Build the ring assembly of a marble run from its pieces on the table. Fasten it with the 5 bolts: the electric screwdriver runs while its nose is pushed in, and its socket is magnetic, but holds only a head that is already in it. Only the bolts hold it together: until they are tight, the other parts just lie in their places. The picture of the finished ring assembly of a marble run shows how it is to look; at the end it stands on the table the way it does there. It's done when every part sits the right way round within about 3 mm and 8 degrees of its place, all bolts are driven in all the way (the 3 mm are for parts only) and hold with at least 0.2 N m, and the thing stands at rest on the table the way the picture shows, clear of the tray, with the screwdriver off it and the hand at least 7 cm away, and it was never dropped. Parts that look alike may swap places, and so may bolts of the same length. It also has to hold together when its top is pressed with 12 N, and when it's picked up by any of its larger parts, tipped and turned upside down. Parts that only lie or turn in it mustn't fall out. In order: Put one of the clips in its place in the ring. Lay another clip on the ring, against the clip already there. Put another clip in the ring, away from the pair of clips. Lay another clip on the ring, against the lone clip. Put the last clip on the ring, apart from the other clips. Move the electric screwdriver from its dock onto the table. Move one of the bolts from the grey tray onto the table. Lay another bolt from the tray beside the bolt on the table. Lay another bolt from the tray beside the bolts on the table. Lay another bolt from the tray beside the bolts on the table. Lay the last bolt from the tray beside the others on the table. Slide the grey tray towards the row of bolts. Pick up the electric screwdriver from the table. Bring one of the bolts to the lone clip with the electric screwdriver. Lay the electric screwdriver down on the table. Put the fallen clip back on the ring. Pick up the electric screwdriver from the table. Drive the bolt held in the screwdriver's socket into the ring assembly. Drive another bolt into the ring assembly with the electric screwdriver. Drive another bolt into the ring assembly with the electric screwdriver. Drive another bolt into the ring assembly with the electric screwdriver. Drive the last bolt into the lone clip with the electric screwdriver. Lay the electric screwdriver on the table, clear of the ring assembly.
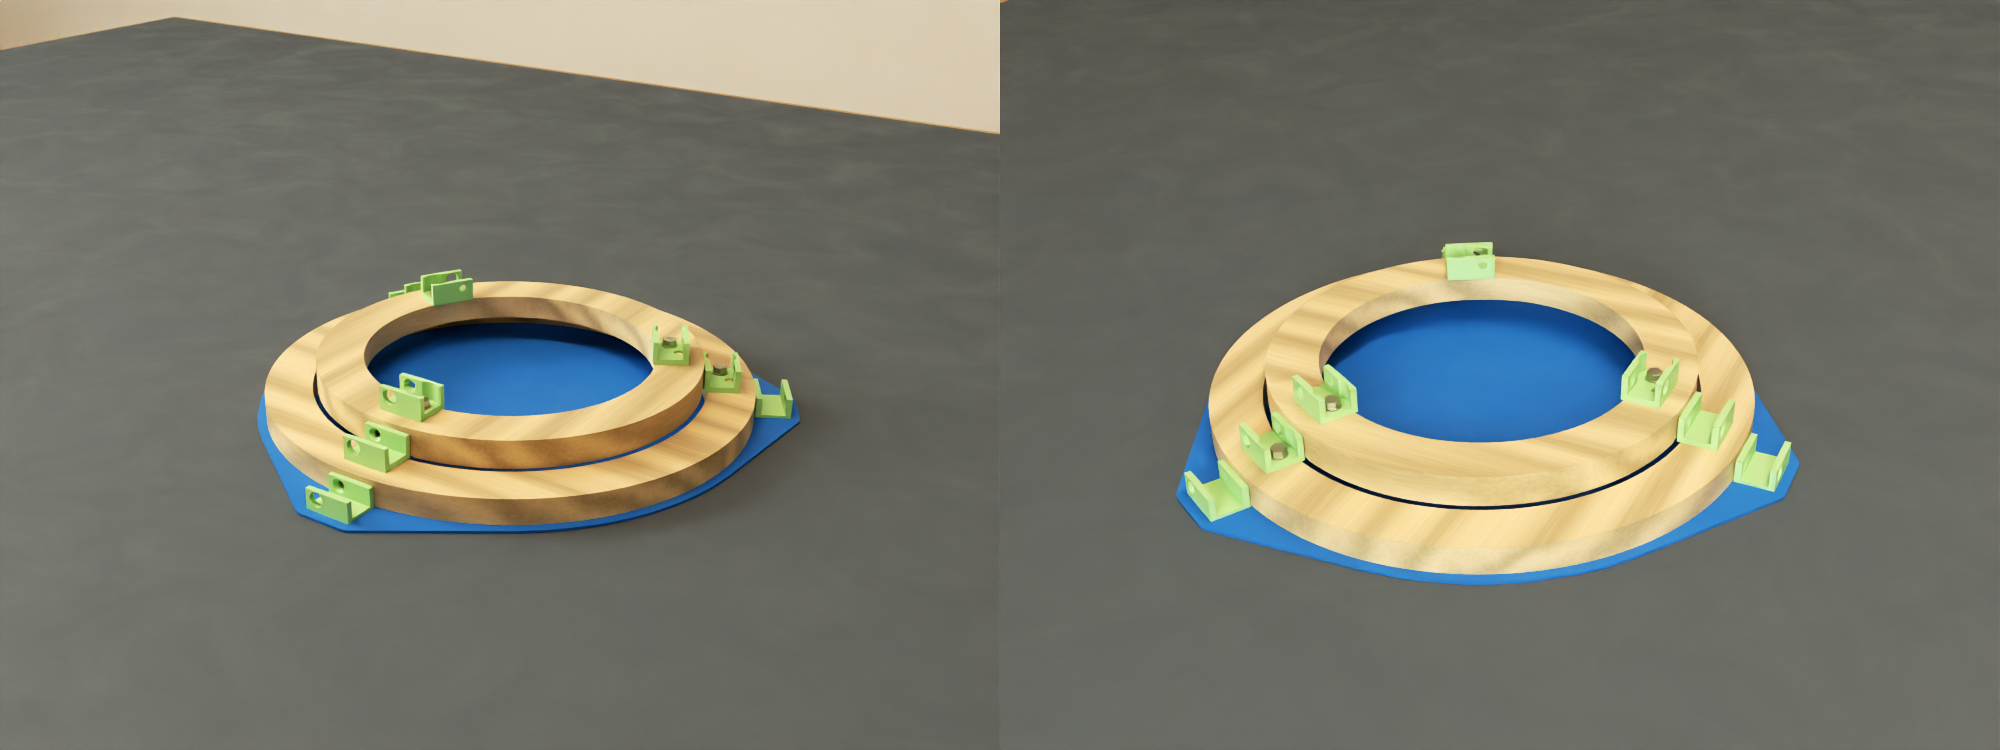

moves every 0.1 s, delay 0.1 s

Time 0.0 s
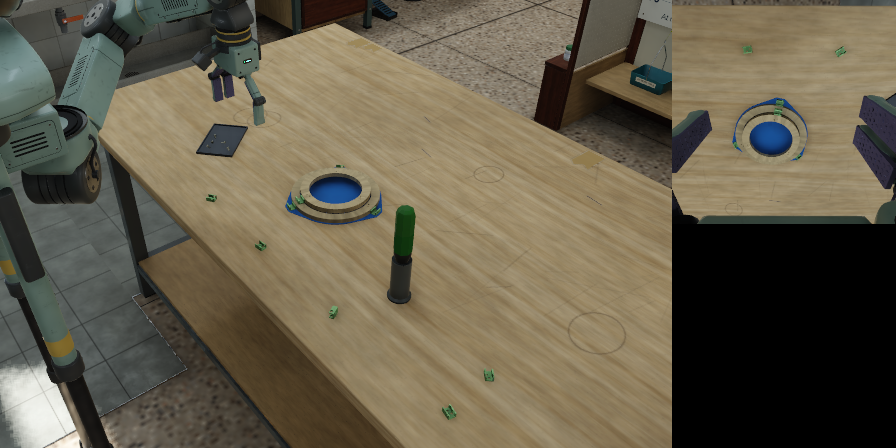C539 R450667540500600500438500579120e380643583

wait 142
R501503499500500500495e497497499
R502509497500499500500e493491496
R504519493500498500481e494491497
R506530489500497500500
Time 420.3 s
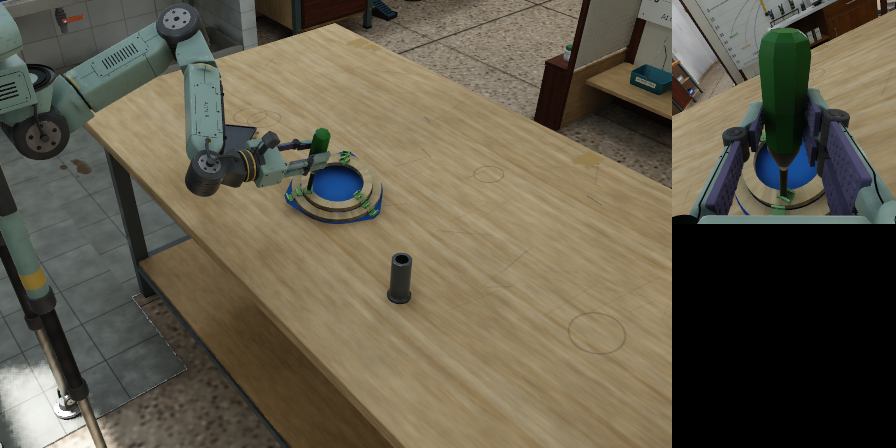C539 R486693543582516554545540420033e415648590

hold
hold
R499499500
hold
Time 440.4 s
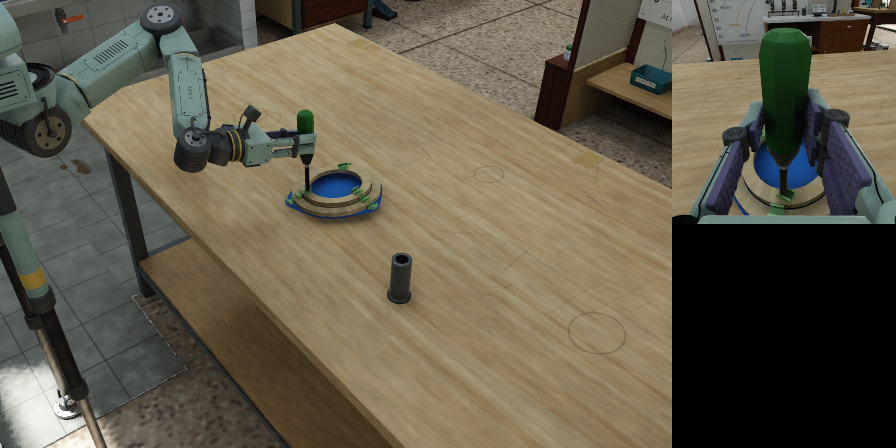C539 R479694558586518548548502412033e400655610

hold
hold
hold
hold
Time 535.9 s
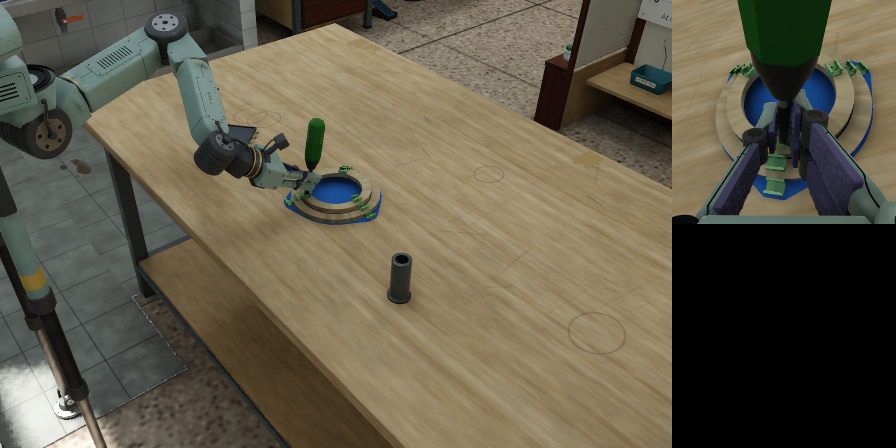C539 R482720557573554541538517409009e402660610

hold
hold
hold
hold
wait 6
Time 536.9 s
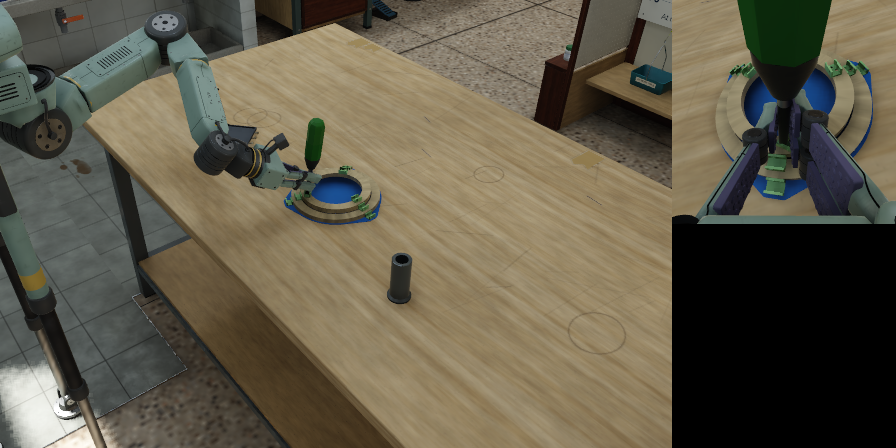C539 R482720557573554541538517409009e401660610

hold
hold
hold
hold
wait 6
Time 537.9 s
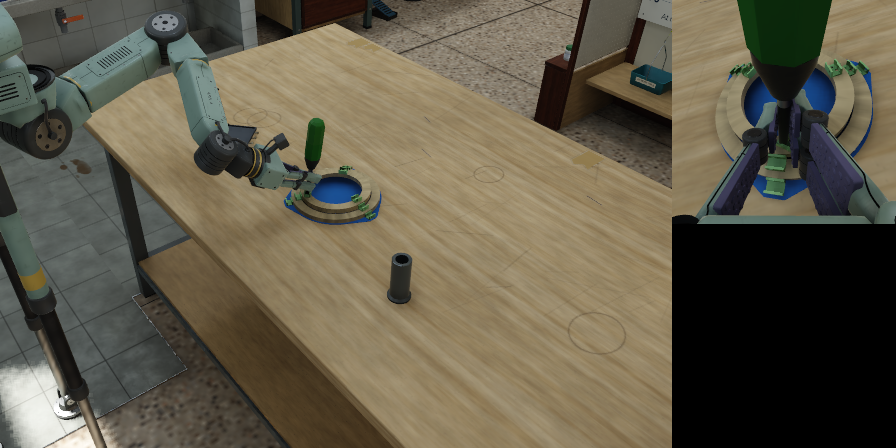C539 R482720557573554541538517409009e401660610

hold
hold
hold
R499502501500497500500
R499502501500492500500
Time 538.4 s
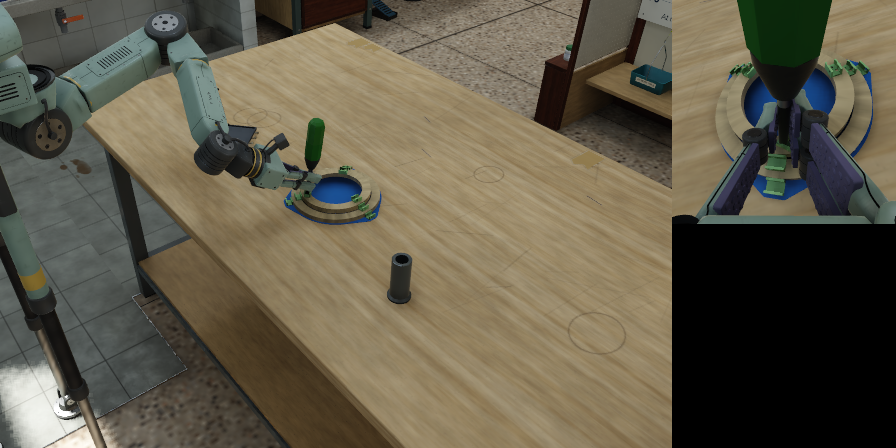C539 R482720557573554542539517410009e402660610

R499502501500489500500
R500502501500487501500
R500502501499487501500e516499483
R500501502499487501500e515490481
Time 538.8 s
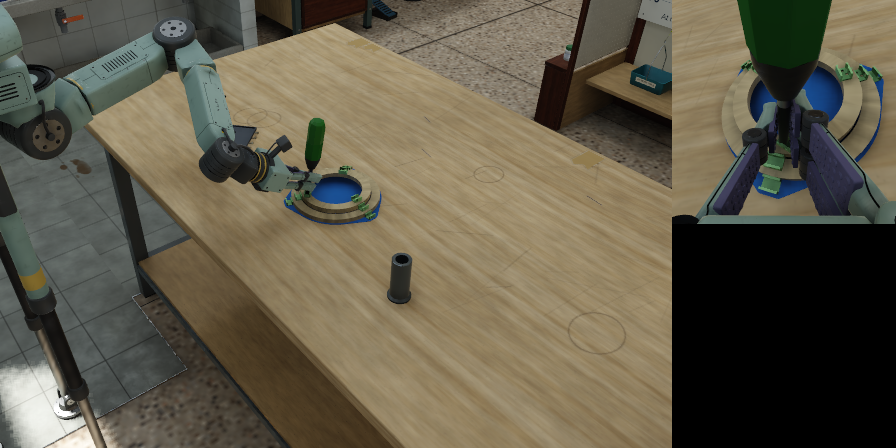C539 R482720557565554554553518417009e409661604

R500501502499487500500e514490482
R500501502499487500500e513493482
R500501502500490500500
R500501502500495500500e504497493
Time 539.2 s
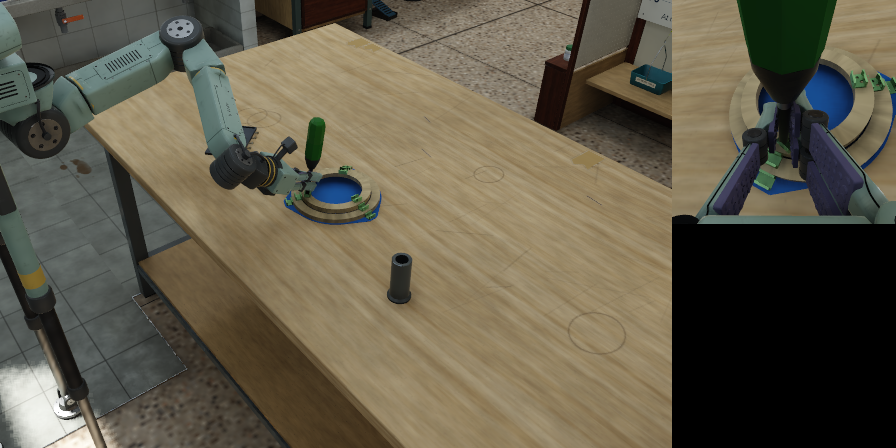C539 R482720557556554563566518427009e414658597

hold
hold
hold
hold
hold
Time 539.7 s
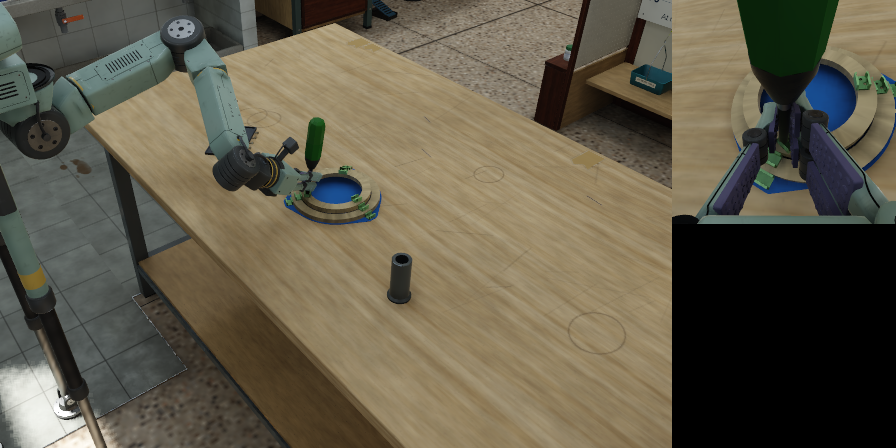C539 R482720557555554564567518428009e414657596

hold
hold
hold
hold
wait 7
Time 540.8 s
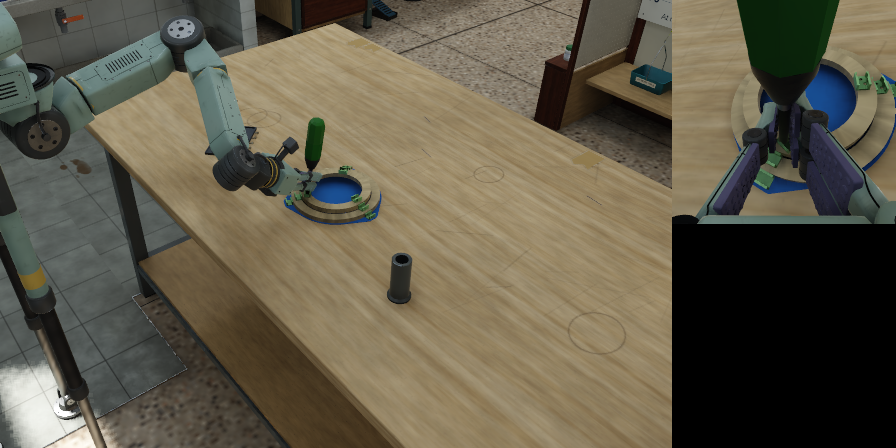C539 R482720557555554564567518428009e414657596

hold
R500501502500498500500
R500502502500493500500e506495490
R500502502500488500500e510491482
R500502502500486500500
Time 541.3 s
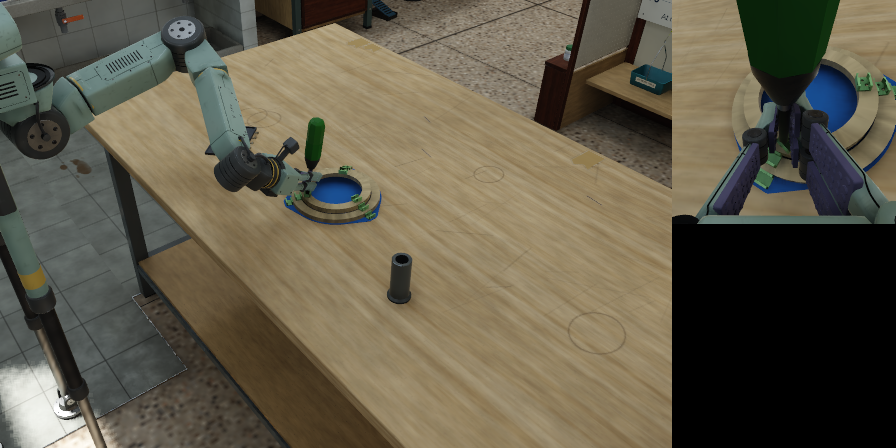C539 R482720557551554567571518432009e416655592

R500502503499485500500e510497480
R500502503499485500500e509492479
R500502503499485501500e509490477
R500501504500485501500e508493479
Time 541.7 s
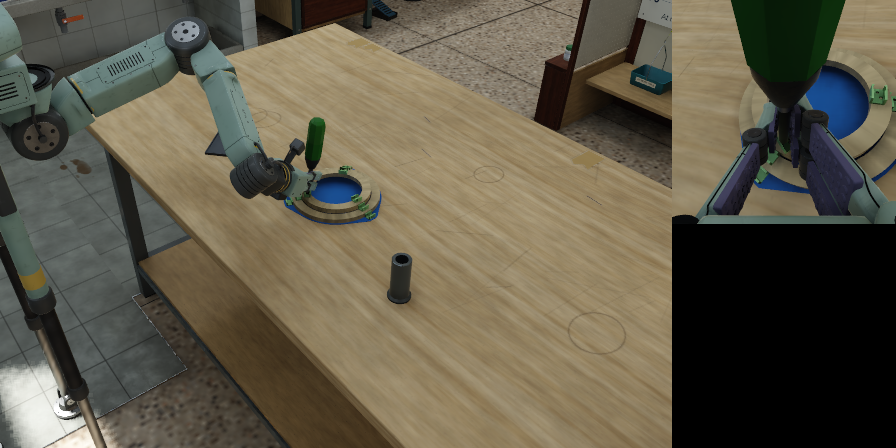C539 R483720558536554576583517448009e420653583

R500501504500484500500
R500501504500485500500e508499483
R500501504500486501500e506495483
R500501504500491501500
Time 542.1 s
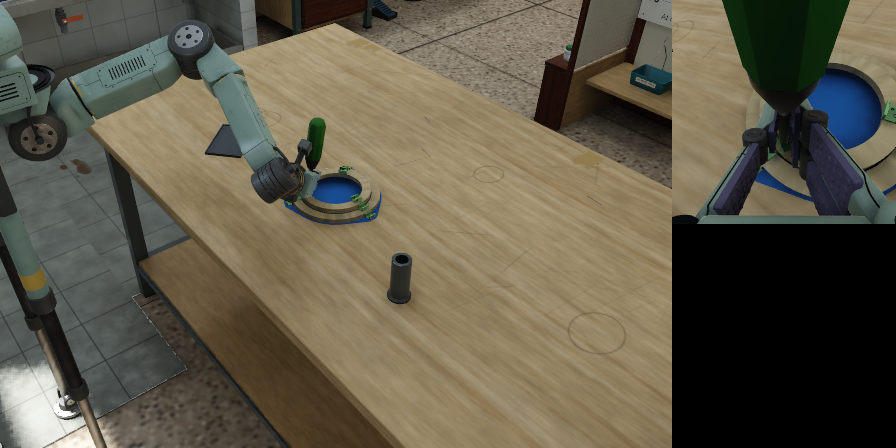C539 R483720558520554582593517466009e424651575

hold
hold
hold
hold
hold
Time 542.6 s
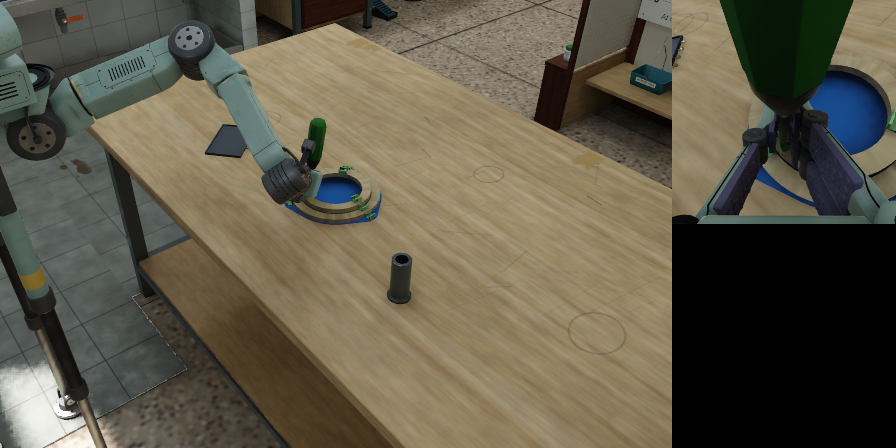C539 R483720558515554583594517471009e424651574

hold
hold
hold
hold
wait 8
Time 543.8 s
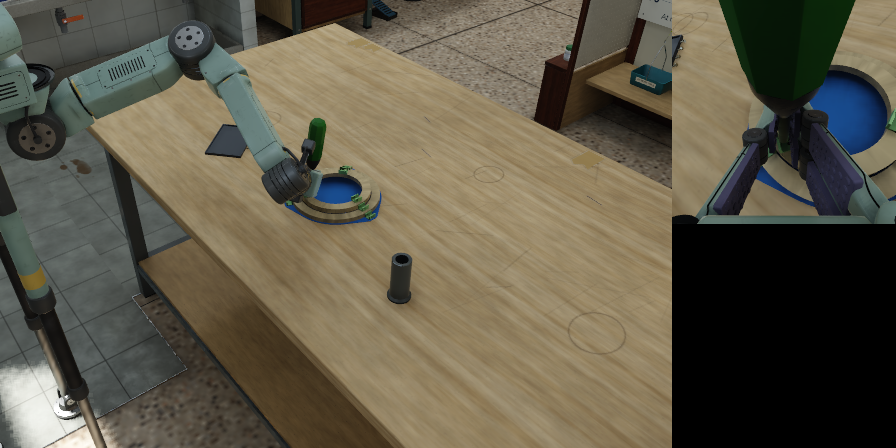C539 R483720558515554583594517471009e424651574

hold
hold
hold
hold
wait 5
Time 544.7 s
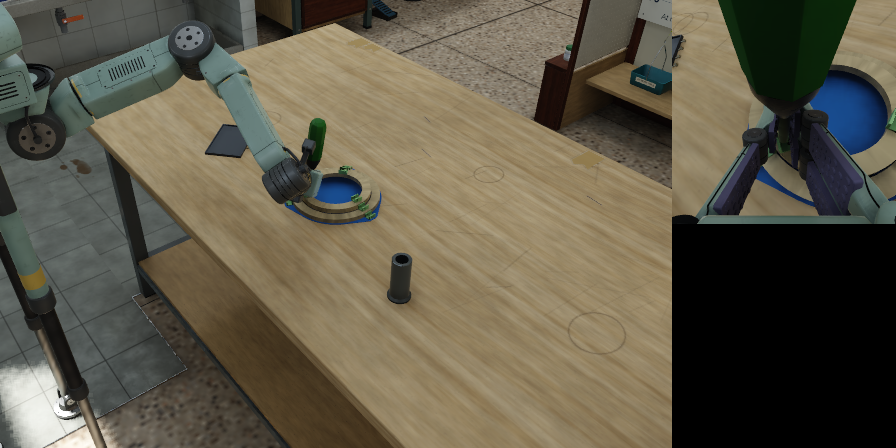C539 R483720558515555582594517471009e424651574

hold
hold
hold
hold
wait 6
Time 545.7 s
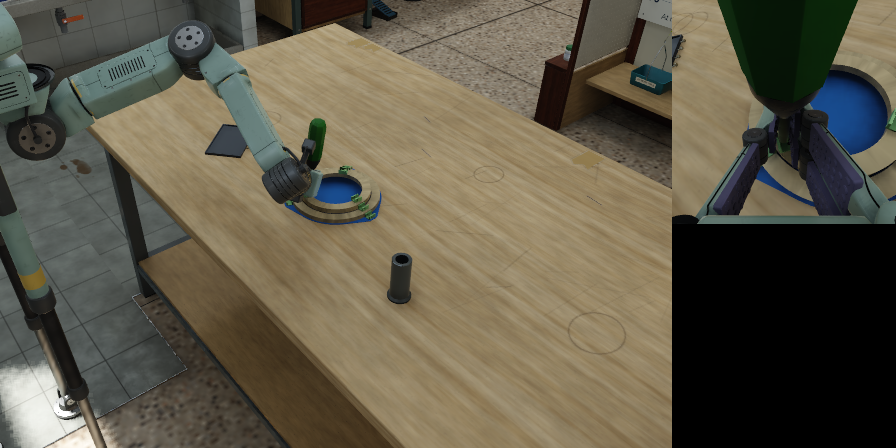C539 R483720558515555582594517471009e424651575

hold
hold
hold
hold
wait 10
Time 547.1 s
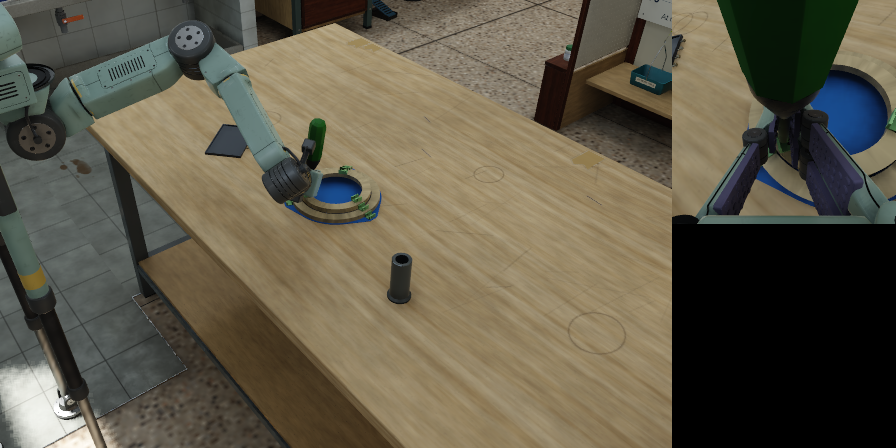C539 R483720558515555582594517471009e424651575

hold
hold
hold
hold
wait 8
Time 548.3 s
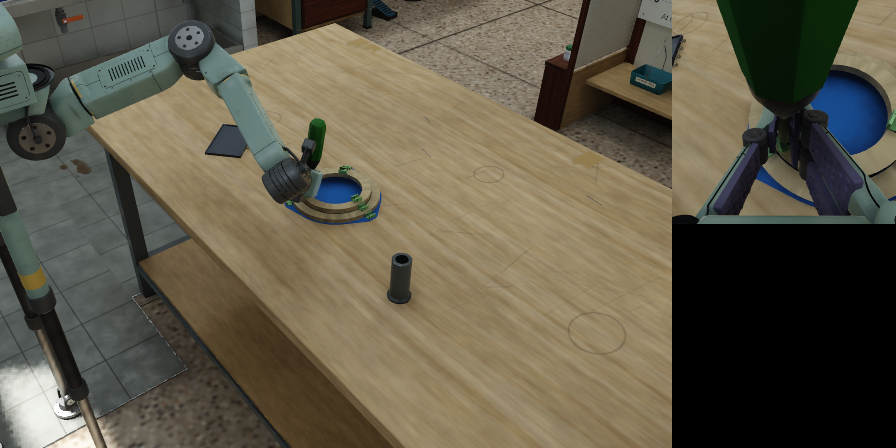C539 R483720558515555582594517471009e424651575

hold
hold
hold
hold
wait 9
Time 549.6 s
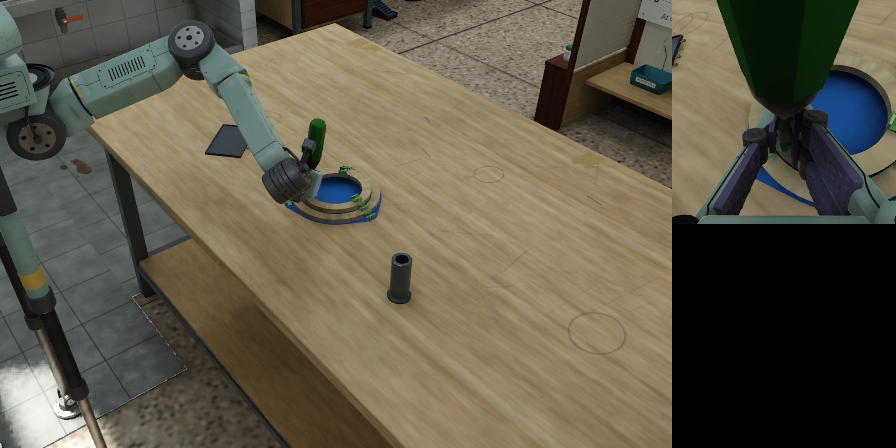C539 R483720558515555582594517471009e424651575

hold
hold
hold
hold
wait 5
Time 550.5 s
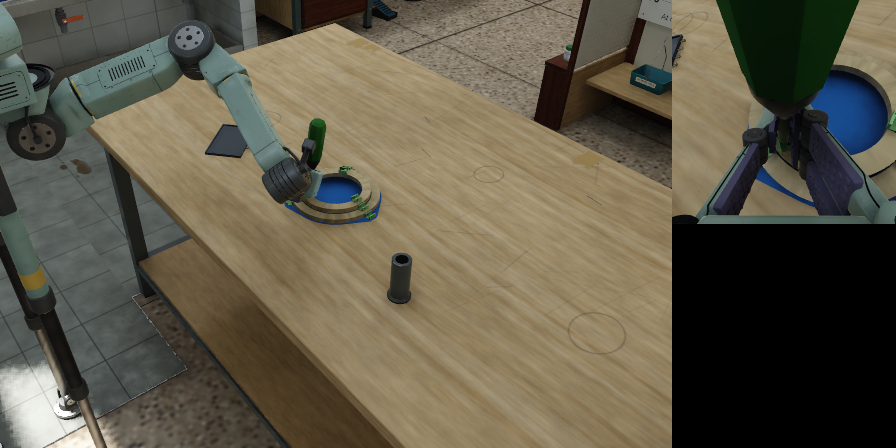C539 R483720558515555582594517471009e424651575

hold
hold
hold
hold
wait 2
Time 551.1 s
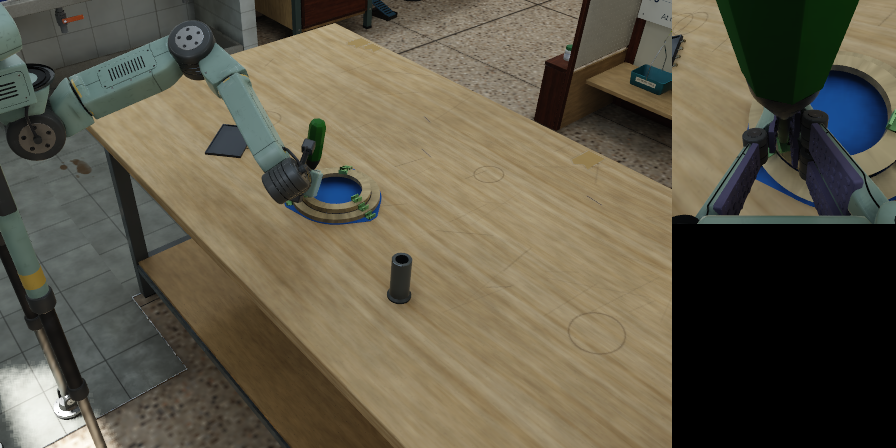C539 R483720558515554582594517471009e424651575

hold
hold
hold
hold
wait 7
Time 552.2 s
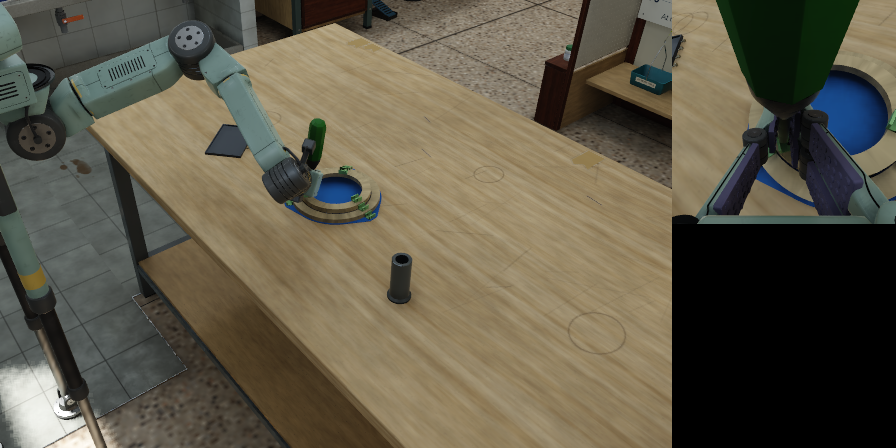C539 R483720558515555582594517471009e424651575

hold
hold
hold
hold
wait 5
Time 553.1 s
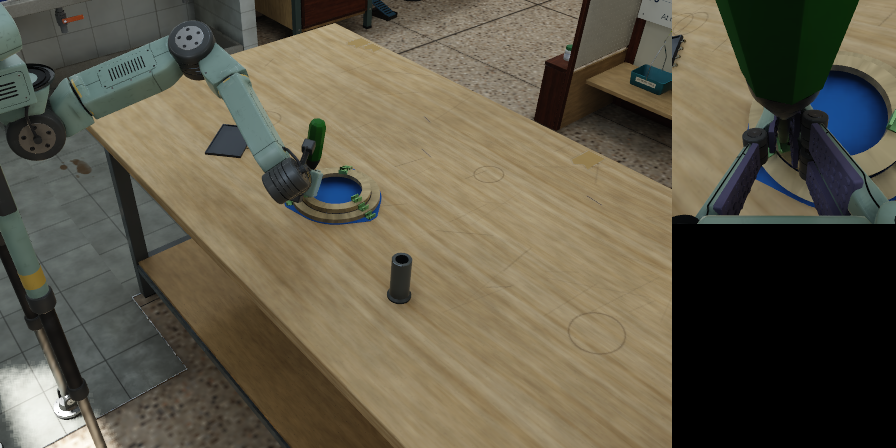C539 R483720558515555582594517471009e424651575

hold
hold
hold
hold
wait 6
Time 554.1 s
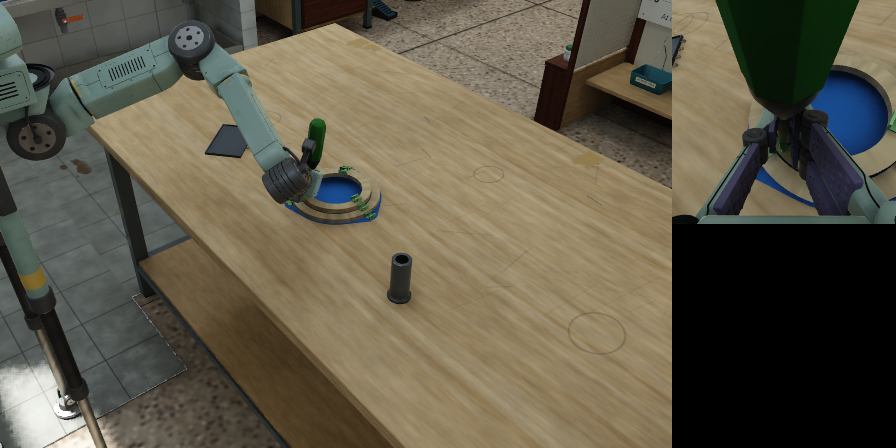C539 R483720558515554583594517471009e424651575

hold
hold
hold
hold
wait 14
